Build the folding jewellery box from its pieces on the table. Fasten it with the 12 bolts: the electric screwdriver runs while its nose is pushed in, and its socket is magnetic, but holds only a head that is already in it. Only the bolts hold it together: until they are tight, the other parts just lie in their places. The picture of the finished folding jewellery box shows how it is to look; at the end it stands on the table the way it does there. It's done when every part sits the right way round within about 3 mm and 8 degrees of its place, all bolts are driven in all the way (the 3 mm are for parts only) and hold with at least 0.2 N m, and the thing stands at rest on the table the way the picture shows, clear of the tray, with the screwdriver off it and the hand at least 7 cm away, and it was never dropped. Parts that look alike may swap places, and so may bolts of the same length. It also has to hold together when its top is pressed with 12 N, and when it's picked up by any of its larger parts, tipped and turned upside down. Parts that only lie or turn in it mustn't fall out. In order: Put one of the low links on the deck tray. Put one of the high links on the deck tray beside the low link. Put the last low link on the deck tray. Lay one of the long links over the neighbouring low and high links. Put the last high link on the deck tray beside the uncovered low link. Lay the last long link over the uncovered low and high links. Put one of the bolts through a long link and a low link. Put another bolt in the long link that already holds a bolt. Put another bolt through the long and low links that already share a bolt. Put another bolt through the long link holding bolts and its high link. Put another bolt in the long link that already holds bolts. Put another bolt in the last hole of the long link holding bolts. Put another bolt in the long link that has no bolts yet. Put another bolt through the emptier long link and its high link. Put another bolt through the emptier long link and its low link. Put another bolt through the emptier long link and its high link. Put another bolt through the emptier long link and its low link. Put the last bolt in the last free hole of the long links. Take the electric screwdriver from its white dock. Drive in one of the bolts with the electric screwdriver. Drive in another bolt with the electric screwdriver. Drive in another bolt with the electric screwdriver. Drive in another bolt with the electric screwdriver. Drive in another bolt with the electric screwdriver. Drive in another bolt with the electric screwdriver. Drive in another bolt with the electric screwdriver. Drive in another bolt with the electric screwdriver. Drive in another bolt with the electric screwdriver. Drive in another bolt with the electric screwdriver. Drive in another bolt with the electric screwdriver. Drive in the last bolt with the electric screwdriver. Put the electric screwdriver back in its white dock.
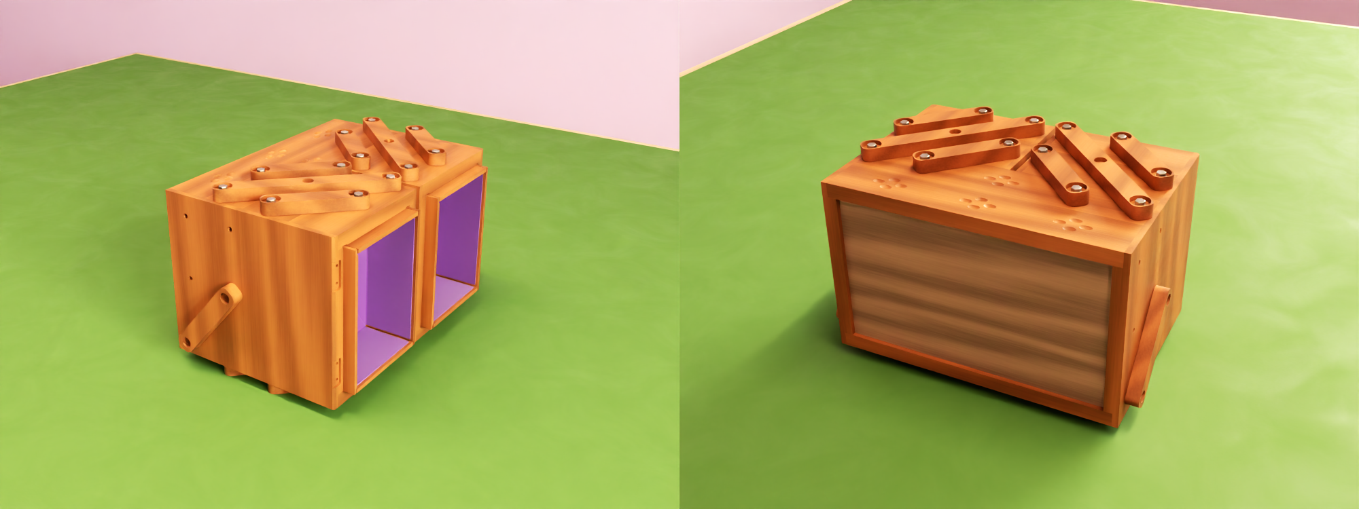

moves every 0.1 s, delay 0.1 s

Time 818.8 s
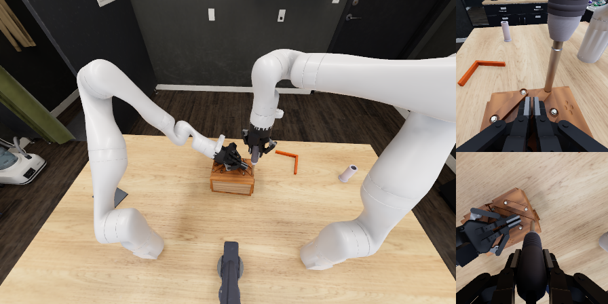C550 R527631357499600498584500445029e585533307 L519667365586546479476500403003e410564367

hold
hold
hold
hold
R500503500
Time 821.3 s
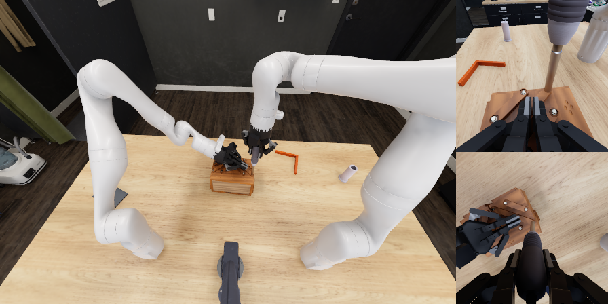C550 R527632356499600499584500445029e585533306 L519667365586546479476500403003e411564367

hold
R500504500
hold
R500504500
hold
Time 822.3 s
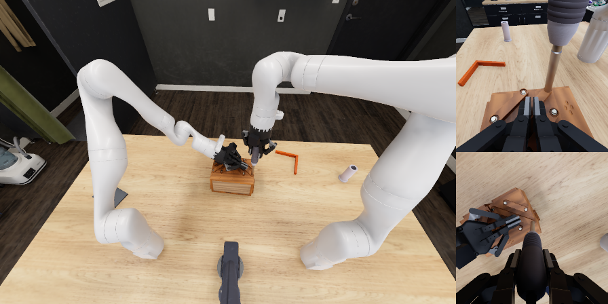C550 R527632356499600499584500445029e585533306 L519667365586546479476500403003e411564367

hold
hold
hold
hold
hold
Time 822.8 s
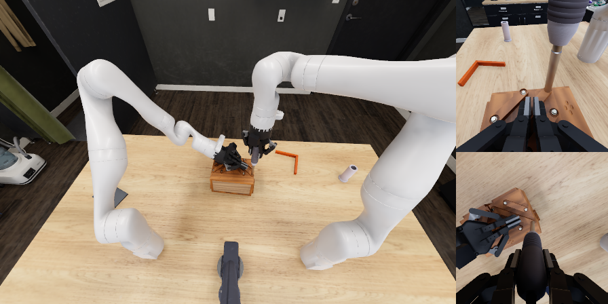C550 R527632356499600499584500445029e585533306 L519667365586546479476500403003e411564367

hold
hold
hold
hold
hold
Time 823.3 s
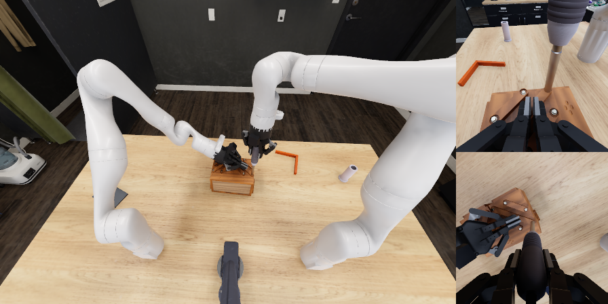C550 R527632356499600499584500445029e585533306 L519667365586546479476500403003e411564367

hold
hold
hold
hold
hold
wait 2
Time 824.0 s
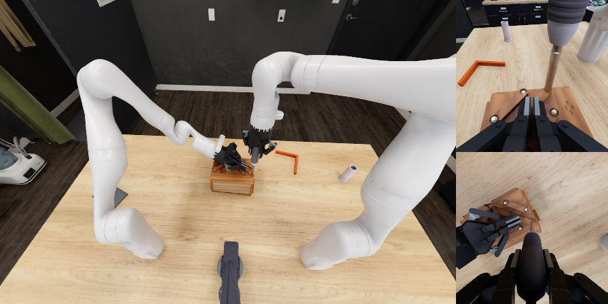C550 R527632356499600499584500445029e585533306 L519667365586546479476500403003e411564367

hold
hold
hold
hold
hold
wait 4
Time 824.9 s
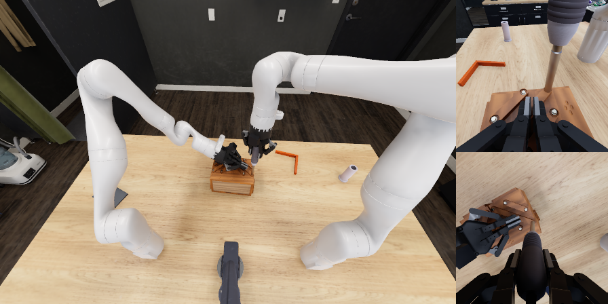C550 R527632356499600499584500445029e585533306 L519667365586546479476500403003e411564367

hold
hold
hold
hold
hold
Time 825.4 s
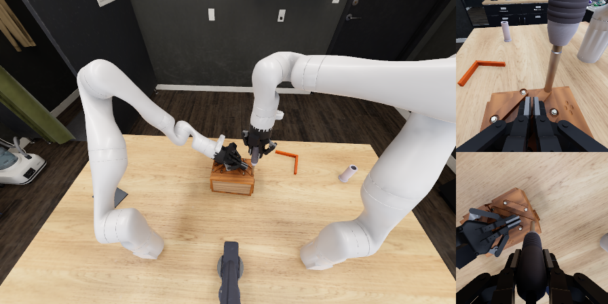C550 R527632356499600499584500445029e585533306 L519667365586546479476500403003e411564367

hold
hold
hold
hold
hold
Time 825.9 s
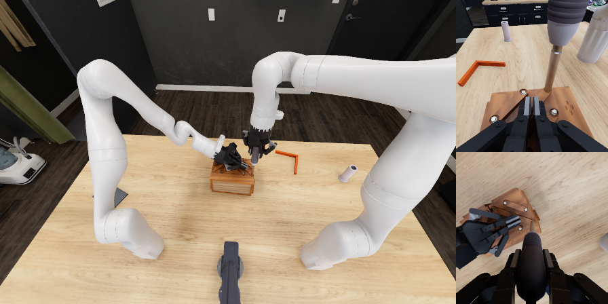C550 R527632356499600499584500445029e585533306 L519667365586546479476500403003e411564367

hold
hold
hold
hold
hold
hold
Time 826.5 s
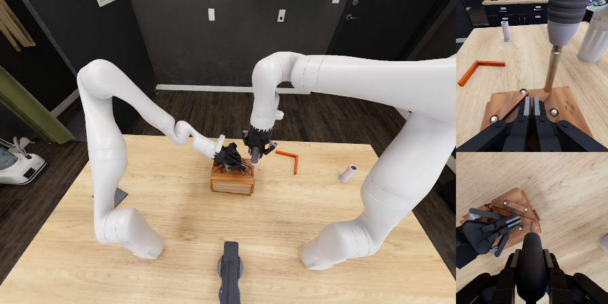C550 R527632356499600499584500445029e585533306 L519667365586546479476500403003e410564367

hold
hold
hold
hold
hold
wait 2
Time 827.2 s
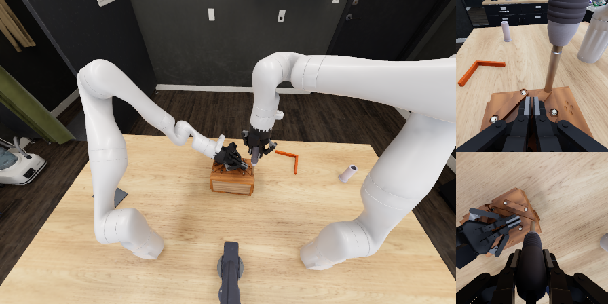C550 R527632356499600499584500445029e585533306 L519667365586546479476500403003e411564367

hold
hold
hold
hold
hold
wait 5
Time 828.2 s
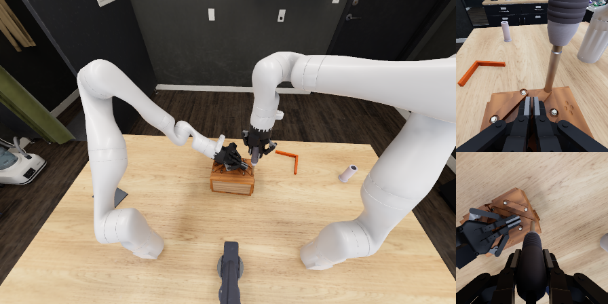C550 R527632356499600499584500445029e585533306 L519667365586546479476500403003e411564367

hold
hold
hold
hold
hold
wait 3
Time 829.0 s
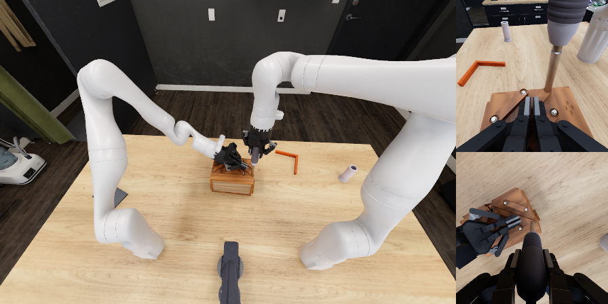C550 R527632356499600499584500445029e585533306 L520667365586546479476500403003e411564367

hold
hold
hold
hold
hold
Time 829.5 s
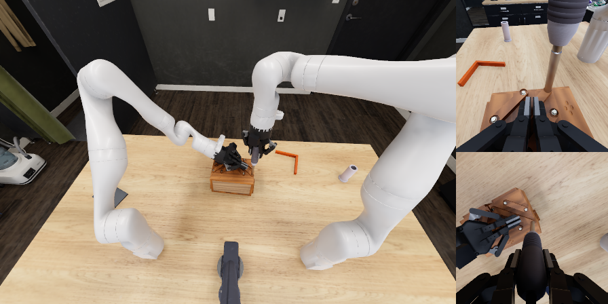C550 R527632356499600499584500445029e585533306 L520667365586546479476500403003e411564367

hold
hold
hold
hold
hold
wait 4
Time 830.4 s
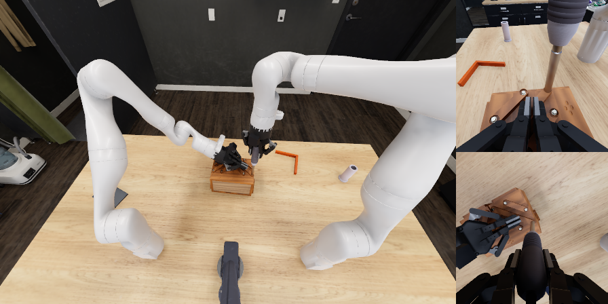C550 R527632356499600499584500445029e585533306 L520667365586546479476500403003e411564367

hold
hold
hold
hold
hold
hold
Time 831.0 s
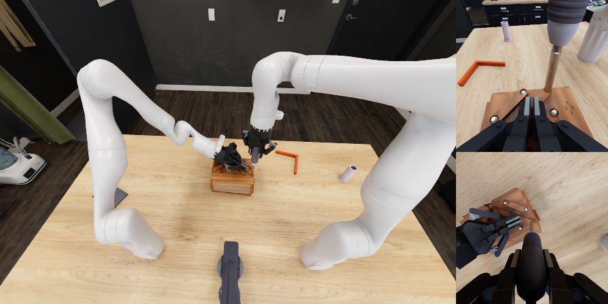C550 R527632356499600499584500445029e585533306 L520667365586546479476500403003e411564367

hold
hold
hold
hold
hold
hold
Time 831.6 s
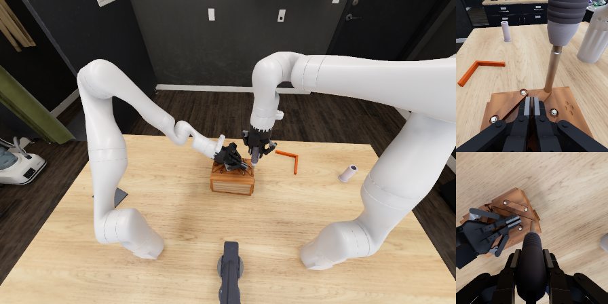C550 R527632356499600499584500445029e585533306 L520667365586546479476500403003e411564367

hold
hold
hold
hold
hold
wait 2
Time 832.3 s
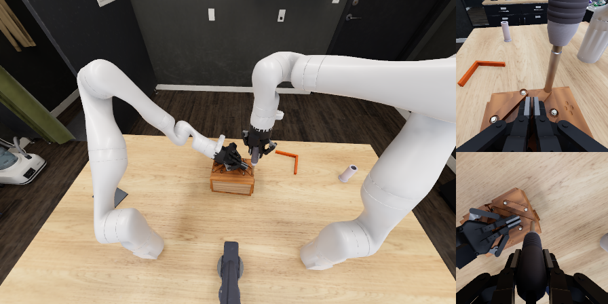C550 R527632356499600499584500445029e585533306 L520667365586546479476500403003e411564367

hold
hold
hold
hold
hold
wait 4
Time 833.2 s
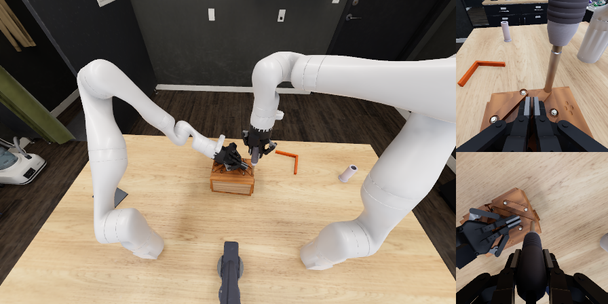C550 R527632356499600499584500445029e585533306 L520667365586546479476500403003e411564367

hold
hold
hold
hold
hold
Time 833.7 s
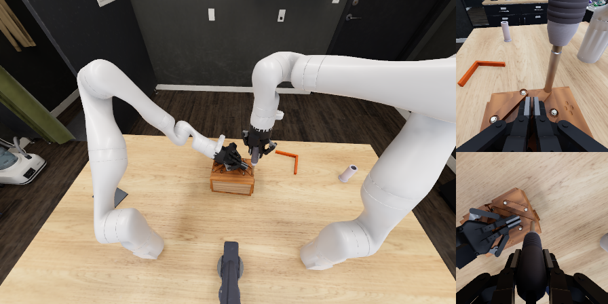C550 R527632356499600499584500445029e585533306 L520667365586546479476500403003e411564367

hold
hold
hold
hold
hold
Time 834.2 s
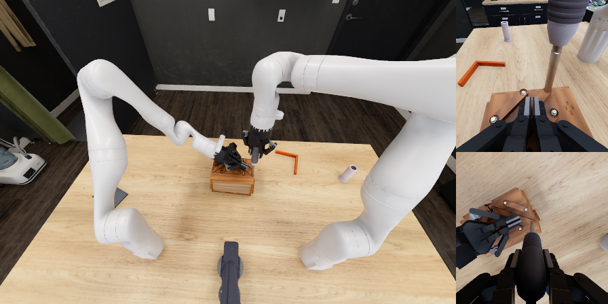C550 R527632356499600499584500445029e585533306 L520667365586546479476500403003e411564367

hold
hold
hold
hold
hold
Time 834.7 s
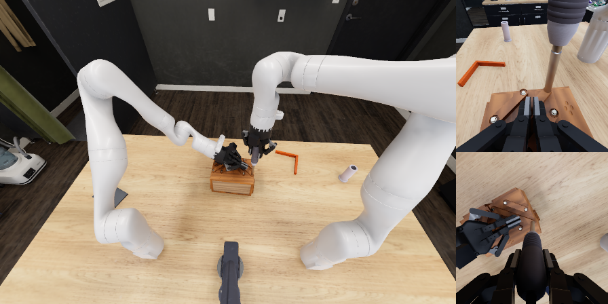C550 R527632356499600499584500445029e585533306 L520667365586546479476500403003e411564367

hold
hold
hold
hold
hold
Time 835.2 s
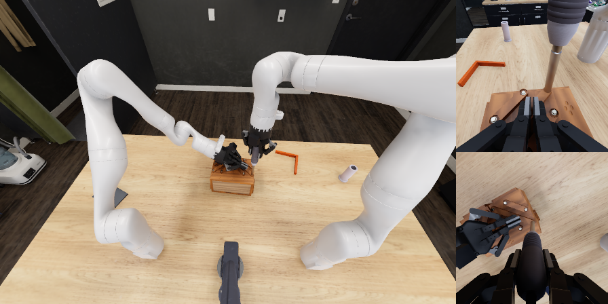C550 R527632356499600499584500445029e585533306 L520667365586546479476500403003e411564367

hold
hold
hold
hold
hold
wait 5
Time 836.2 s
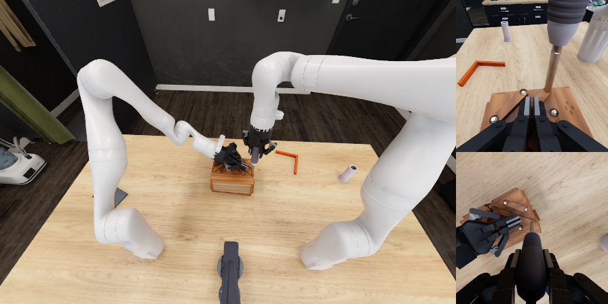C550 R527632356499600499584500445029e585533306 L520667365586546479476500403003e411564367

hold
hold
hold
hold
R501500500
R501496500
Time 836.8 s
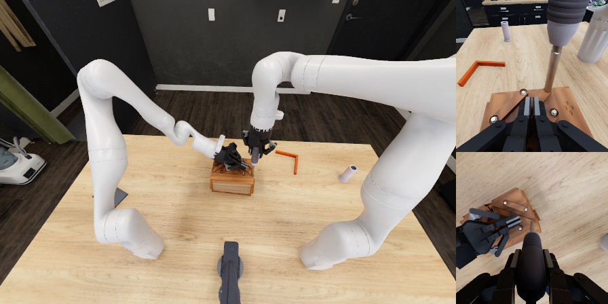C550 R527632356499600499584500445029e585533306 L520667365586546479476500403003e411564367

R500493501 L499499500
R500490501 L499496501
R498488501 L499492501
R496491499 L498491501
R490494498 L491494498
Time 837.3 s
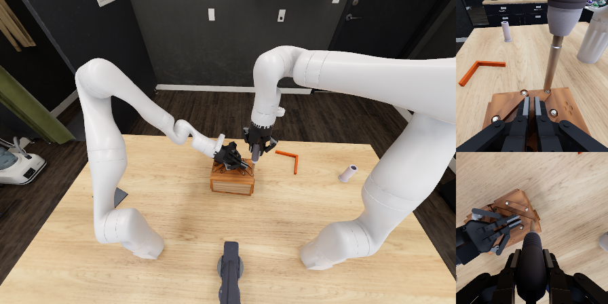C550 R527628357499600499584501445029e585532305 L519665366586547479476500403005e411561365

R483497497 L483498496
R483499497 L483502496
R488499499 L489506497
L495508497
L498507499
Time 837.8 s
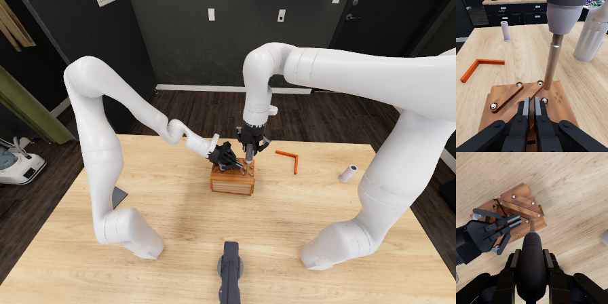C550 R520627356499600499584500445029e582533309 L513665364586547479476500403005e406561364

L499505500
R500499499 L499504501
hold
hold
hold
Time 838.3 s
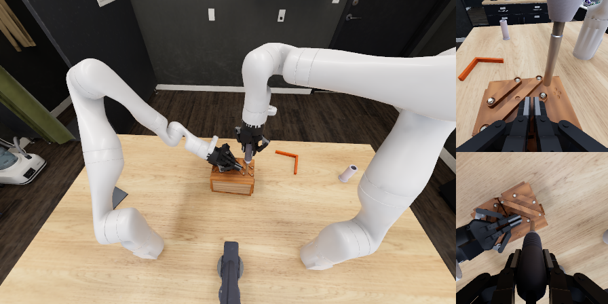C550 R520627355499600499584501445029e583533309 L512667364586546479476500403005e406562365

hold
hold
hold
hold
hold
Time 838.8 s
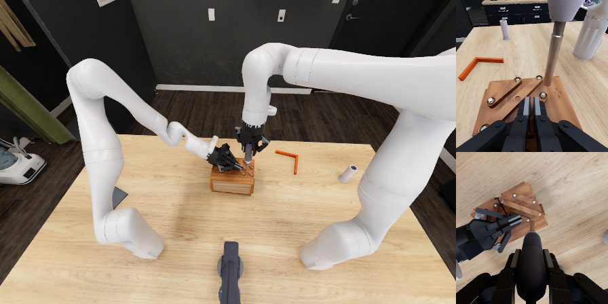C550 R520627355499600499584501445029e583533309 L512667364586546479476500403004e406562365

hold
hold
hold
hold
hold
hold
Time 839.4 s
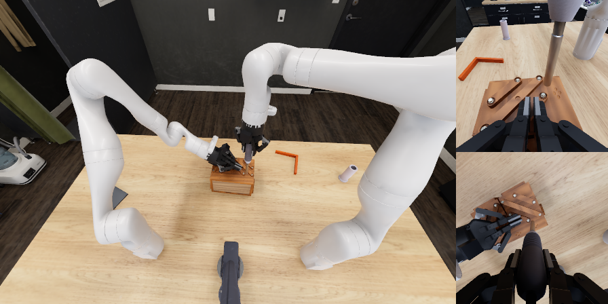C550 R520627355499600499584501445029e583533309 L512667364586546479476500403004e406562365

hold
hold
hold
hold
hold
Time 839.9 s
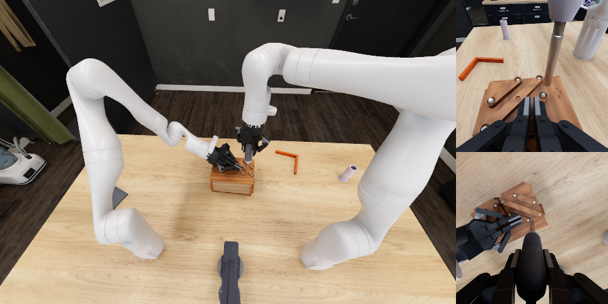C550 R520627355499600499584501445029e583533309 L512667364586546479476500403004e406562365

hold
hold
hold
hold
hold
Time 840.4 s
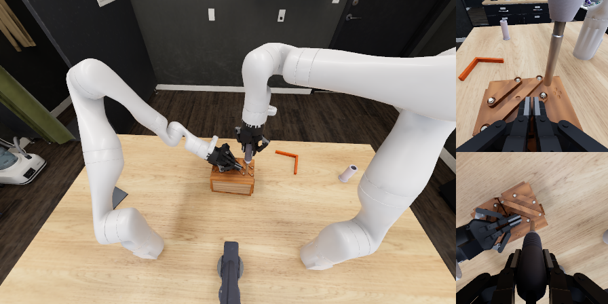C550 R520627355499600499584501445029e583533309 L512667364586546479476500403003e406562365

hold
hold
hold
hold
hold
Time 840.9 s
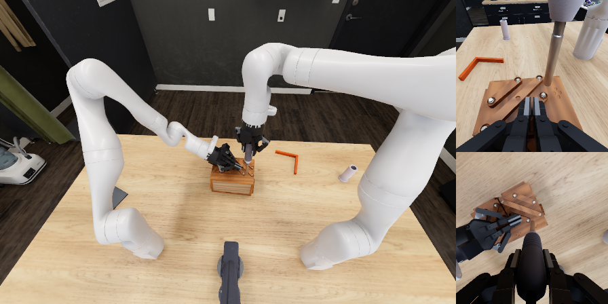C550 R520627355499600499584501445029e583533309 L512667364586546479476500403003e406562365

hold
hold
hold
hold
hold
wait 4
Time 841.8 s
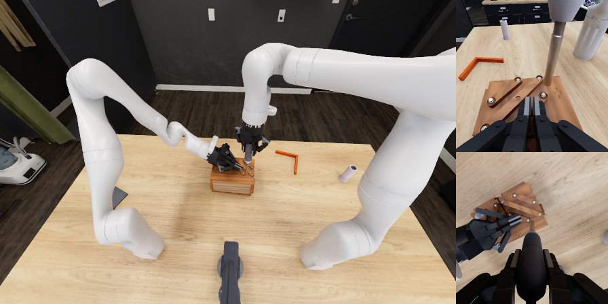C550 R520627355499600499584501445029e583533309 L512667364586546479476500403003e406562365

hold
hold
hold
hold
hold
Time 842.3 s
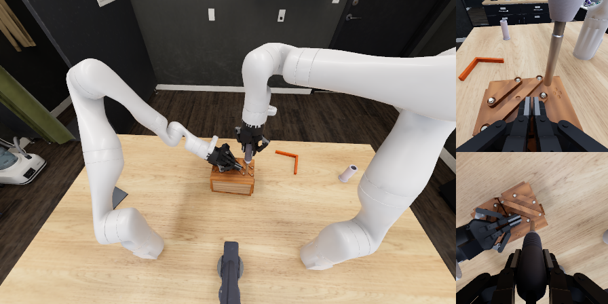C550 R520627355499600499584501445029e583533309 L512667364586546479476500403003e406562365

hold
hold
hold
hold
hold
hold
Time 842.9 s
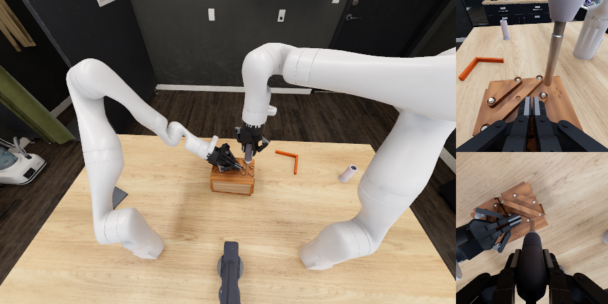C550 R520627355499600499584501445029e583533309 L512667364586546479476500403003e406562365

hold
hold
hold
hold
hold
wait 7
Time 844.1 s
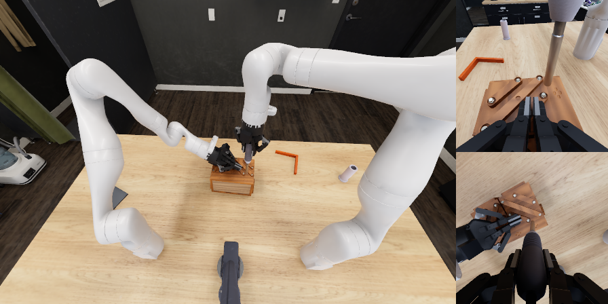C550 R520627355499600499584501445029e583533309 L512667364586546479476500403003e406562365

hold
hold
hold
hold
hold
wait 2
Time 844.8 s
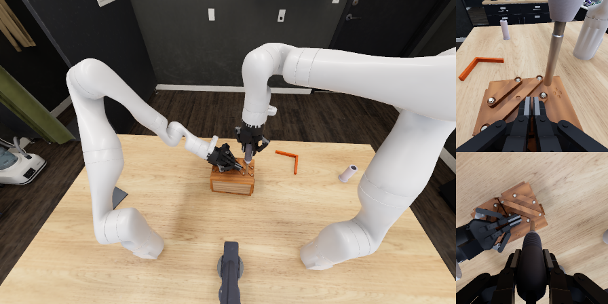C550 R520627355499600499584501445029e583533309 L512667364586546479476500403003e406562365

hold
hold
hold
hold
hold
hold
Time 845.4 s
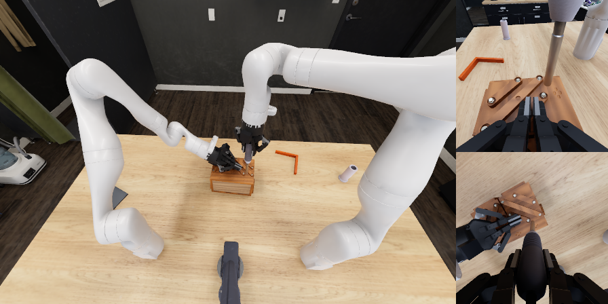C550 R520627355499600499584501445029e583533309 L512667364586546479476500403003e406562365

hold
hold
hold
hold
hold
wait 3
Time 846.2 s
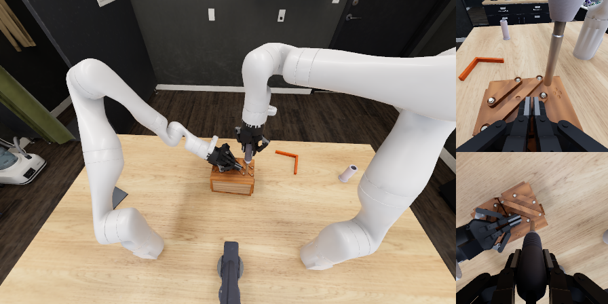C550 R520627355499600499584501445029e583533309 L512667364586546479476500403003e406562365

hold
hold
hold
hold
hold
hold
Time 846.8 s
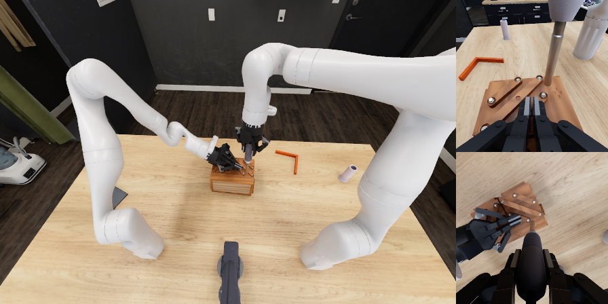C550 R520627355499600499584501445029e583533309 L512667364586546479476500403003e406562365

hold
hold
hold
hold
hold
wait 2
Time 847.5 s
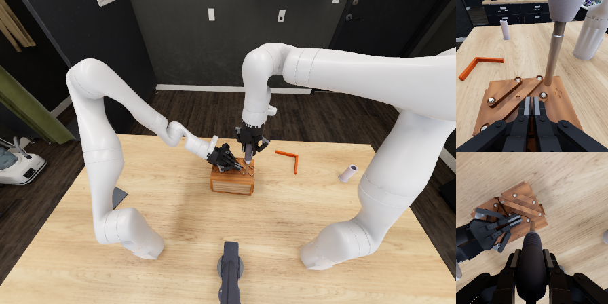C550 R520627355499600499584501445029e583533309 L512667364586546479476500403003e406562365

hold
hold
hold
hold
hold
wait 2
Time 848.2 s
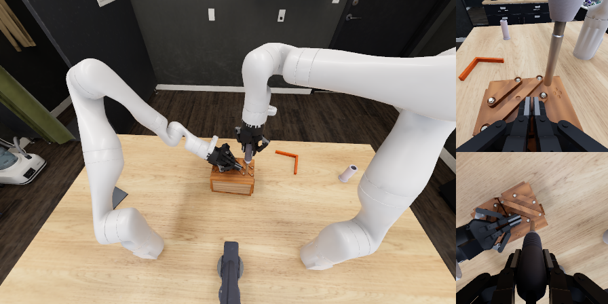C550 R520627355499600499584501445029e583533309 L512667364586546479476500403003e406562365

hold
hold
hold
hold
hold
hold
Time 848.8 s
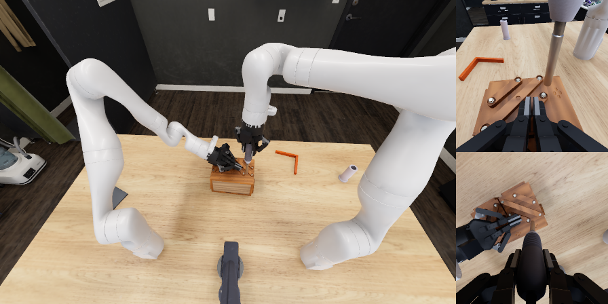C550 R520627355499600499584501445029e583533309 L512667364586546479476500403003e406562365

hold
hold
hold
hold
hold
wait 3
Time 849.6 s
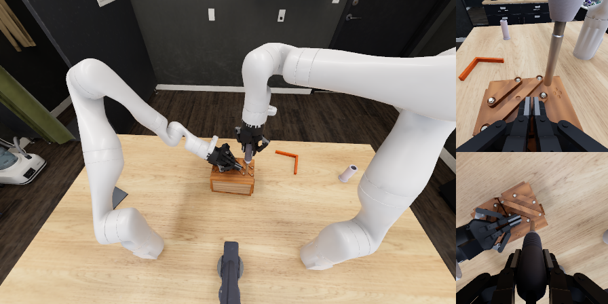C550 R520627355499600499584501445029e583533309 L512667364586546479476500403003e406562365

hold
hold
hold
hold
hold
hold
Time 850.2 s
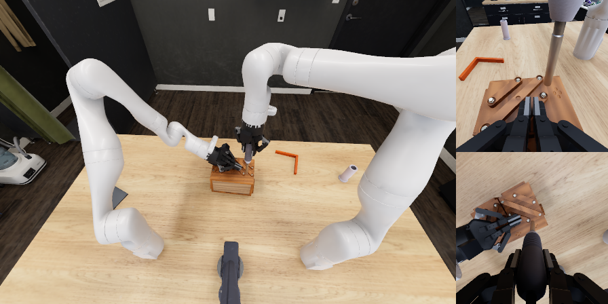C550 R520627355499600499584501445029e583533309 L512667364586546479476500403003e406562365

hold
hold
hold
hold
hold
hold
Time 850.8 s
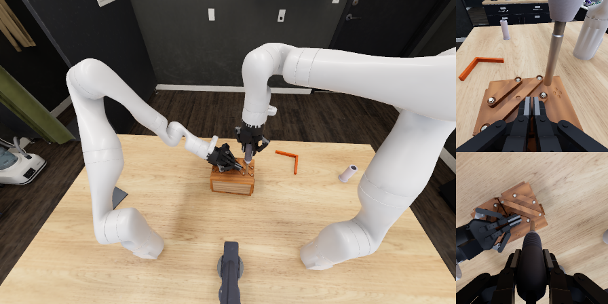C550 R520627355499600499584501445029e583533309 L512667364586546479476500403003e406562365

hold
hold
hold
hold
hold
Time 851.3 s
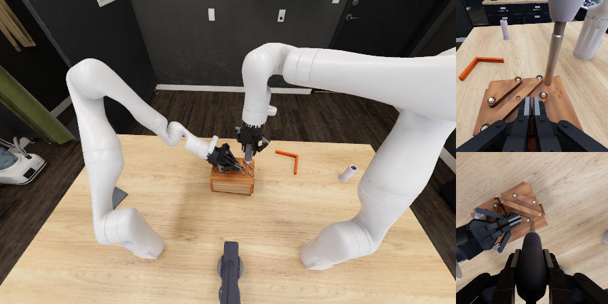C550 R520627355499600499584501445029e583533309 L512667364586546479476500403003e406562365

hold
hold
hold
hold
hold
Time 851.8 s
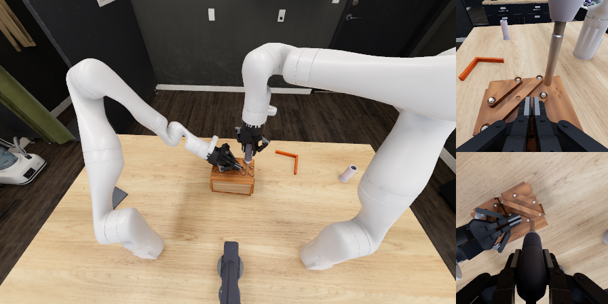C550 R520627355499600499584501445029e583533309 L512667364586546479476500403003e406562365

hold
hold
hold
hold
hold
hold
